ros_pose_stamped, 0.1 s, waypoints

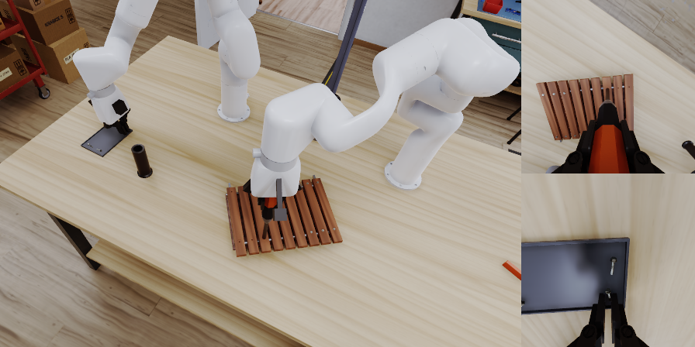R 354 -612 30, -3 17 -99, -100 8 4, 8. L 520 9 232, -1 -1 -100, 51 -86 1, 30. Camera 958 134 887, -59 -21 -78, -42 90 8
right_pose: {position: {x: 0.3535, y: -0.6121, z: 0.0305}, orientation: {x: -0.674, y: 0.734, z: 0.071, w: 0.046}}
right_gripper: {position: 0.0076}
left_pose: {position: {x: 0.5203, y: 0.0087, z: 0.2320}, orientation: {x: 0.965, y: 0.262, z: -0.004, w: 0.004}}
left_gripper: {position: 0.0305}

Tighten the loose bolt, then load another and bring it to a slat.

right_pose: {position: {x: 0.3541, y: -0.6120, z: 0.0299}, orientation: {x: -0.673, y: 0.734, z: 0.076, w: 0.045}}
right_gripper: {position: 0.0000}
left_pose: {position: {x: 0.5192, y: 0.0097, z: 0.2243}, orientation: {x: 0.965, y: 0.262, z: -0.004, w: 0.004}}
left_gripper: {position: 0.0000}
